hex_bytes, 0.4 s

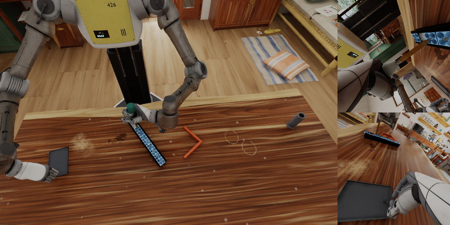R -575 834 226, -7 99 10, 98 8 -17, 0, tips 18 39 122, 19 62 123, 7 47 80, -11 43 71. L -241 683 421, -90 3 -44, 44 -3 -90, 0, tips 22 -64 115, 22 -41 73, 6 -40 72, -10 -37 66. Base. Camera 869, -2 83 56, 100 2 0

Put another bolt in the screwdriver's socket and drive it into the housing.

800800800800800800FFF80080080080080080080080080080080080081B7F0809800800800FFF800800800800800800800800800800800800800800800
